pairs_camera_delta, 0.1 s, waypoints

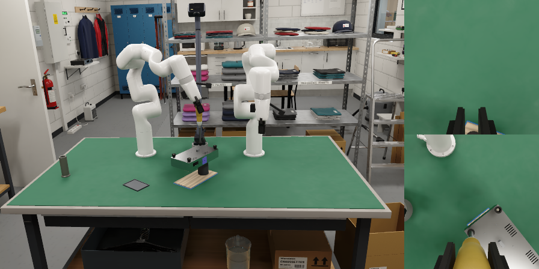R -16 -139 1826, 39 85 35, 23 28 -93, 35. L 290 -31 1719, 4 95 32, -25 32 -91, 14. Camera 797, -3 -95 -32

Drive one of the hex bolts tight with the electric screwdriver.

R: position x=+0 y=+3 z=+3 rotation rx=+0.3 ry=+0.1 rz=-0.1 grip=-35 | L: position x=+0 y=+0 z=+0 rotation rx=+0.3 ry=+0.0 rz=+0.1
